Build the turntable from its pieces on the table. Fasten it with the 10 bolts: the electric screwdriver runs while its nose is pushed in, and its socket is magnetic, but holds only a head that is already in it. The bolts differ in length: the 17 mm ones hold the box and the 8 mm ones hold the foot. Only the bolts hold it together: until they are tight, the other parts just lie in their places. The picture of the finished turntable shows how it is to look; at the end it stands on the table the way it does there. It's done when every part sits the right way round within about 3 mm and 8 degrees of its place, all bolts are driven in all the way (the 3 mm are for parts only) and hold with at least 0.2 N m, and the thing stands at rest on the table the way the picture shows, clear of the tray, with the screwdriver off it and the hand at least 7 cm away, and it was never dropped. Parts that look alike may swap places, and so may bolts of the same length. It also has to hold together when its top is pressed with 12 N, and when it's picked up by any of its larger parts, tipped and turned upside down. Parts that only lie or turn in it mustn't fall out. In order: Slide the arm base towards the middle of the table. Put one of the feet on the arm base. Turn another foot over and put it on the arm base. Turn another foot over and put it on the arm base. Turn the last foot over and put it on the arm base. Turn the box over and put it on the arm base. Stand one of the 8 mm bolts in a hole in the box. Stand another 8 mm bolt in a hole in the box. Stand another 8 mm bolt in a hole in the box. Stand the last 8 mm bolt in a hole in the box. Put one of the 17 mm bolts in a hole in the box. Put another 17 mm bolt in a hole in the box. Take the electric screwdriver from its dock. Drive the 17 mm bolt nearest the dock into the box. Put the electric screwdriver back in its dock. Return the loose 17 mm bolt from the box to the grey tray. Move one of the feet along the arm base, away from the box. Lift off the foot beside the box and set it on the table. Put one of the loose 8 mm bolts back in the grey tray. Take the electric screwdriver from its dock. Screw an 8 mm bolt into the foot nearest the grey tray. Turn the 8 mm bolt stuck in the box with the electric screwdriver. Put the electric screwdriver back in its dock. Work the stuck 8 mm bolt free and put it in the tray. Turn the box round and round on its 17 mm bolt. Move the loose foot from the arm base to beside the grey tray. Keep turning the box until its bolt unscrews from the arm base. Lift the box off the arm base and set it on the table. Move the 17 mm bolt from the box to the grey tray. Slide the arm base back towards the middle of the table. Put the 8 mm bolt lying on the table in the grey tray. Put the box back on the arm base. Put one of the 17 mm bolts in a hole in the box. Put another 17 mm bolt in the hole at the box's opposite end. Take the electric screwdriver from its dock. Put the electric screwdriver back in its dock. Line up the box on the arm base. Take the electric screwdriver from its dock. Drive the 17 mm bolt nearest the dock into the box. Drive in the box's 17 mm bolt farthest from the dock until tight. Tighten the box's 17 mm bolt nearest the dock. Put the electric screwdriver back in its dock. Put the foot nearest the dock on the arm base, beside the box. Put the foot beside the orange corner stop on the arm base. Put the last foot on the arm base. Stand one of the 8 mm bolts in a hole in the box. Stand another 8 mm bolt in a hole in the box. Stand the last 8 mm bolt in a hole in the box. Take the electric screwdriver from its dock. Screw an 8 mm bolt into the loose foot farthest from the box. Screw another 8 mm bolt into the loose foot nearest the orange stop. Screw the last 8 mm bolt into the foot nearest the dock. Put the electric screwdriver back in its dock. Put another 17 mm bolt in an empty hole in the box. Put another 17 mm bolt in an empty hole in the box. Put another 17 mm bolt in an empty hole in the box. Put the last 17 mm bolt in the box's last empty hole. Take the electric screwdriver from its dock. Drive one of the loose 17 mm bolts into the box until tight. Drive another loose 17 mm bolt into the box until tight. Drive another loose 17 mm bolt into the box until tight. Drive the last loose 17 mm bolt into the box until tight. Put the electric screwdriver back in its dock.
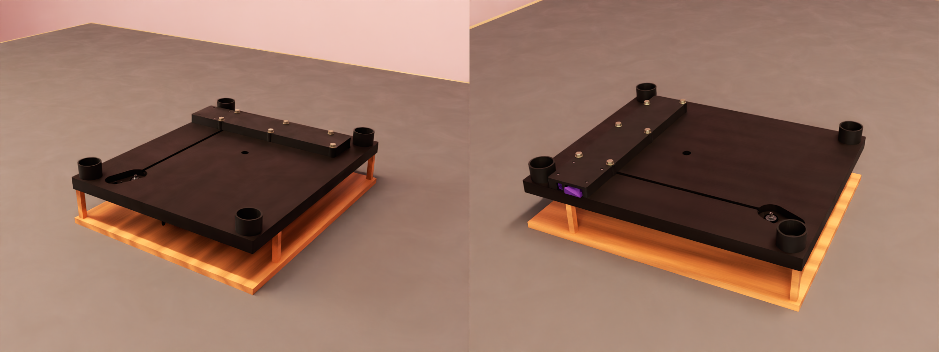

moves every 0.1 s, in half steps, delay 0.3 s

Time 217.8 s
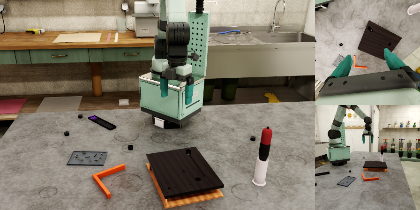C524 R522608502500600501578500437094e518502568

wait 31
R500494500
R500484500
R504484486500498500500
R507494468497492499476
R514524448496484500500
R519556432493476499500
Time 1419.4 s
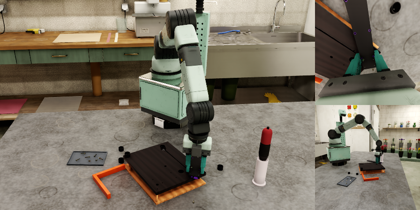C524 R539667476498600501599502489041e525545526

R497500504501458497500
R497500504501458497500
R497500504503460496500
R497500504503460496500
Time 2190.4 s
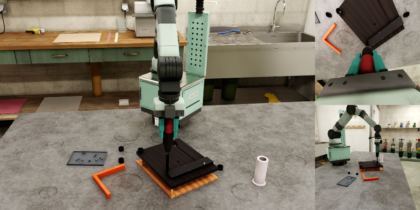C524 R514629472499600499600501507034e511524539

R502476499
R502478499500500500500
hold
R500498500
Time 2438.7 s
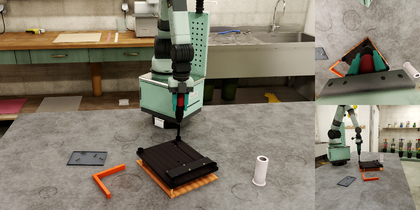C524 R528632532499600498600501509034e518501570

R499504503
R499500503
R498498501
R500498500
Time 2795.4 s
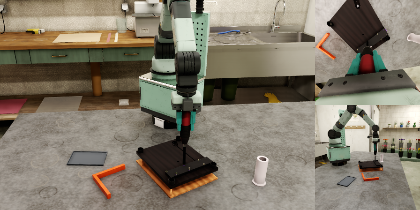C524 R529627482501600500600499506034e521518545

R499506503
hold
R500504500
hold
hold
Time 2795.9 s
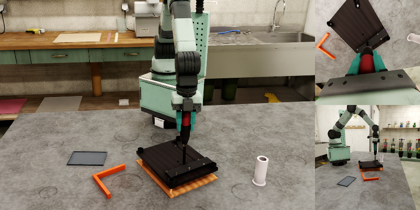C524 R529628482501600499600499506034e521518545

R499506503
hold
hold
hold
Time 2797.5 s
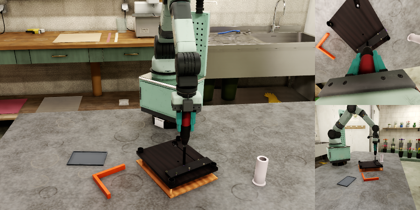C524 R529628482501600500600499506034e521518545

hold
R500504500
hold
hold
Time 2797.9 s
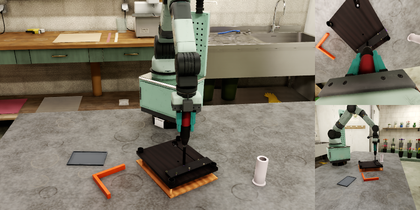C524 R529628482501600499600499506034e521518545

hold
hold
R499506503
hold
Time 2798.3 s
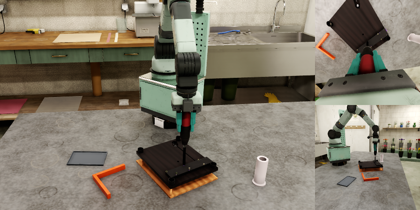C524 R529628482501600500600499506034e521518545

hold
R500504500
hold
hold
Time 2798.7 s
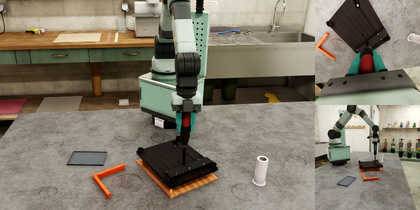C524 R529628482501600499600499506034e521518545

hold
hold
R499506503
hold
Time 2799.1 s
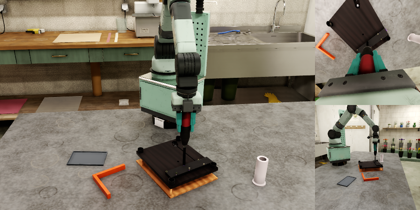C524 R529628482501600500600499506034e521518545

hold
R500504500
hold
hold
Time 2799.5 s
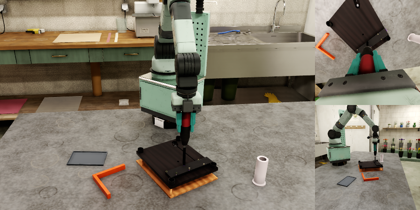C524 R529629482501600499600499506034e521518545

hold
R499506503
hold
hold
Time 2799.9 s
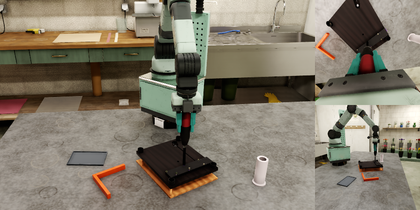C524 R529629482501600500600499506034e521518545

R500504500
hold
hold
hold
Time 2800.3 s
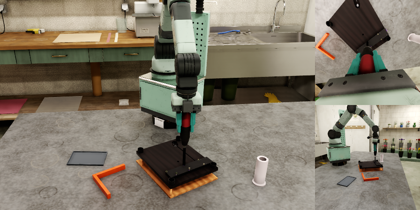C524 R529629482501600500600499506034e521518545

hold
R499506503
hold
hold
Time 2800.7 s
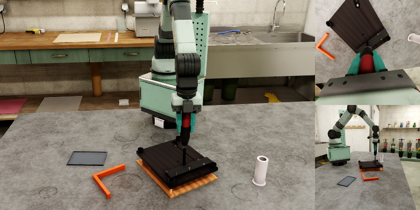C524 R529629482501600500600499506034e521518545

R500504500
hold
Re466506492
hold
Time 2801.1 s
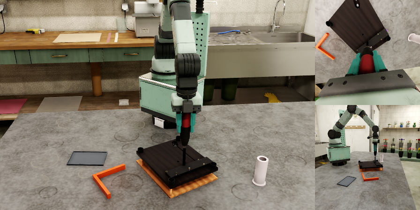C524 R529629482501600500600499506034e521518545

hold
hold
hold
hold
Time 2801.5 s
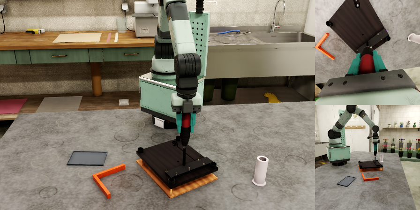C524 R529629482501600500600499507034e517519544

hold
R499506503
hold
hold
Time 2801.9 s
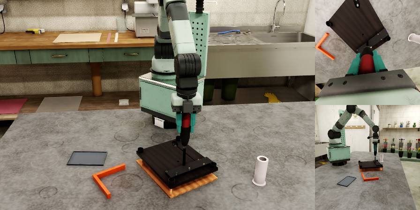C524 R529629482501600500600499507034e517519544

hold
hold
hold
hold
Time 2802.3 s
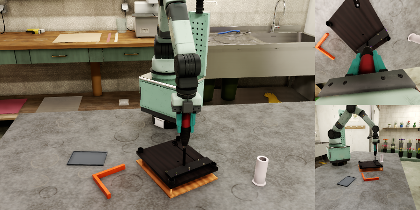C524 R529629482501600499600499507034e517519544

hold
hold
hold
hold
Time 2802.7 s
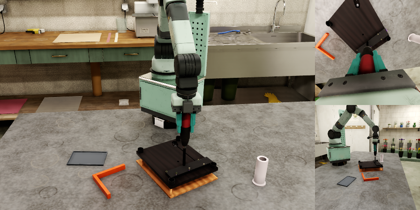C524 R529629482501600499600499507034e517519544

hold
hold
hold
hold
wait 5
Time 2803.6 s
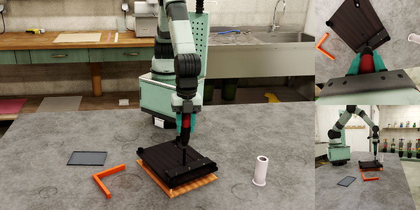C524 R529629482501600499600499507034e517519544

hold
hold
hold
hold
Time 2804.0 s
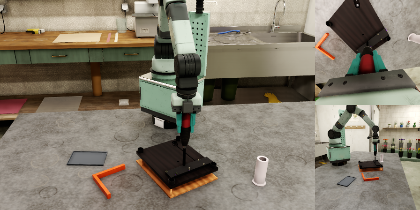C524 R529629482501600499600499507034e517519544

R500504500
R499504498503498501500
R501502497502496499500
R501488497500496500500
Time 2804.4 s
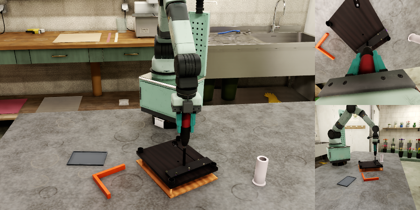C524 R529629482501600499600499507034e517519544

R501474497
R500476500
hold
R500496500
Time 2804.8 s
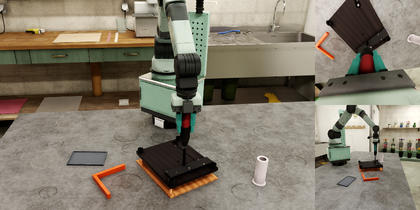C524 R529628481501600500600499509034e517518545

hold
hold
hold
hold
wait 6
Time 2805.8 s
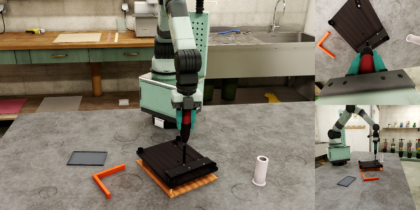C524 R529626481501600500600499509034e517518545

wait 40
R500494500
R502488499
R509482488
R521480472500502500500
R524492466499504503500
R518512471499504503500
R510518485
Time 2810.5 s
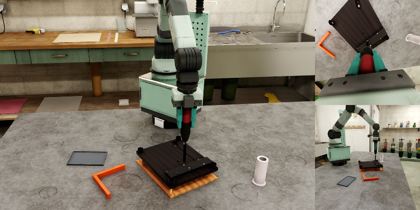C524 R531623480501600500600499509034e517518545

R503510494
hold
hold
hold
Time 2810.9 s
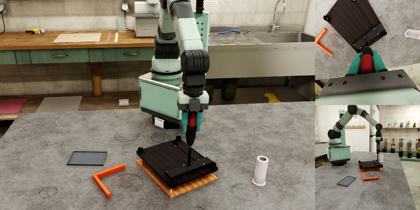C524 R534625475499600500600501506034e520521542

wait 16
R500502500
R500504500
R500506500
R500504500
hold
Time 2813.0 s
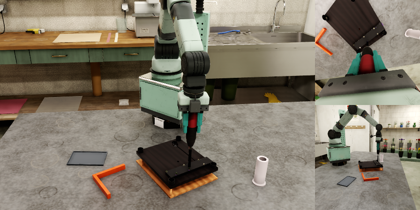C524 R534626475499600500600501507034e520522541

hold
hold
hold
hold
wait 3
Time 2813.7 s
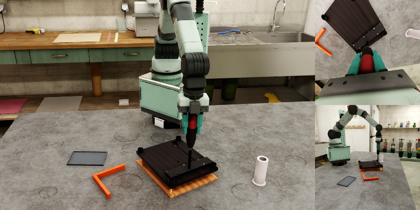C524 R534626475500600500600501507034e520522541

hold
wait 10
R500504500
R500508500
R500510500
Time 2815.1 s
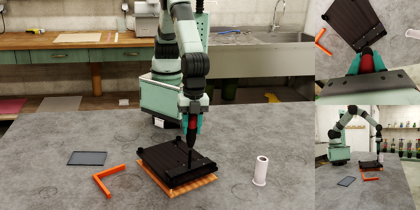C524 R534626475500600500600500507034e520522541

R500508500
R500506500
R500502500
hold
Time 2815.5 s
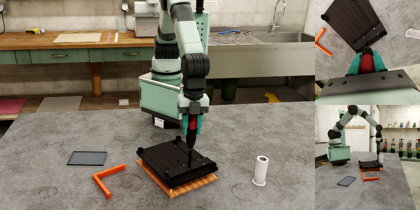C524 R534627475500600500600500507034e520522541

R500502500
hold
hold
hold
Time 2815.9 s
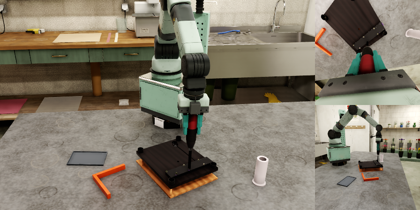C524 R534627474499600500600501507034e520522541

hold
hold
hold
hold
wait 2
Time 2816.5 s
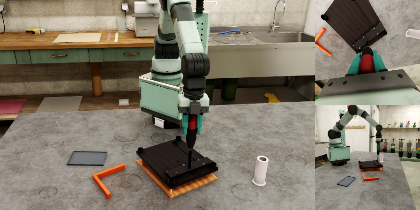C524 R534627474499600500600501507034e520522541

hold
hold
hold
hold
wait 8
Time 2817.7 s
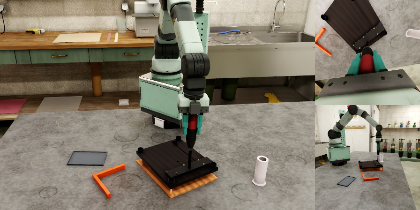C524 R534627474499600500600501507034e520522541

hold
hold
hold
hold
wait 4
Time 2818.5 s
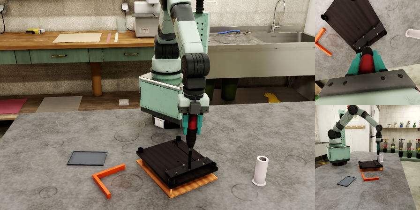C524 R534627474499600500600501507034e520522541

hold
hold
hold
hold
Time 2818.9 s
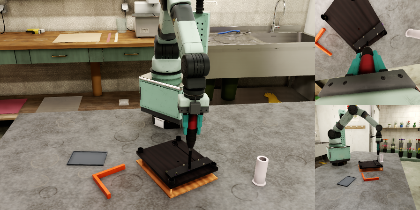C524 R534627474499600500600501507034e520522541

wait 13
R501502502
hold
R501506502
R499510503
hold
hold
